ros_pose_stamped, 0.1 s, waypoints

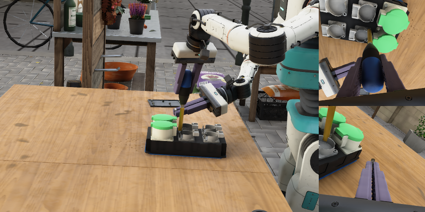R 465 16 837, 84 45 -29, 53 -76 37, 3. L 442 143 954, 20 -37 -91, 89 46 1, 36. Base. Camera 337 1789 1363, 10 -96 -27, -99 -12 6
right_pose: {position: {x: 0.4648, y: 0.0162, z: 0.8366}, orientation: {x: -0.725, y: -0.346, z: -0.596, w: 0.027}}
right_gripper: {position: 0.0027}
left_pose: {position: {x: 0.4417, y: 0.1434, z: 0.9539}, orientation: {x: 0.506, y: 0.836, z: -0.108, w: 0.184}}
left_gripper: {position: 0.0358}
base: {forward: 0.0000, left: 0.0000, turn_left: 0.000}

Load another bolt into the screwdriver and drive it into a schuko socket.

right_pose: {position: {x: 0.4644, y: 0.0168, z: 0.8372}, orientation: {x: -0.726, y: -0.340, z: -0.596, w: 0.031}}
right_gripper: {position: 0.0000}
left_pose: {position: {x: 0.4404, y: 0.1449, z: 0.9539}, orientation: {x: 0.507, y: 0.838, z: -0.112, w: 0.171}}
left_gripper: {position: 0.0003}
base: {forward: -0.0004, left: 0.0000, turn_left: 0.000}
